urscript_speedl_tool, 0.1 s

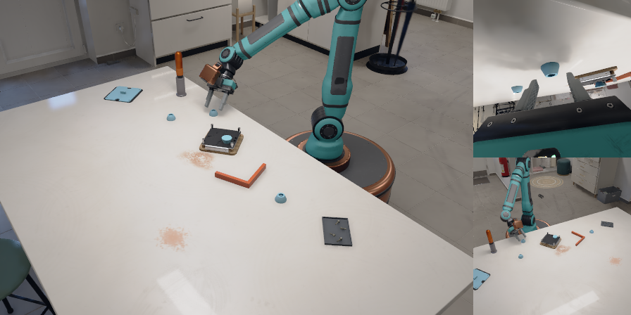R -94 894 1686, -32 67 -66, 90 0 -44, 56. Base. Camera 1691, 0 57 82, 100 0 0

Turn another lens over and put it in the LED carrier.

speedl(in_tool([0.030, 0.000, 0.033, -0.02, -0.27, 0.01]), a=5)
rq_move(125)
set_base([0.000, 0.000, 0.00])
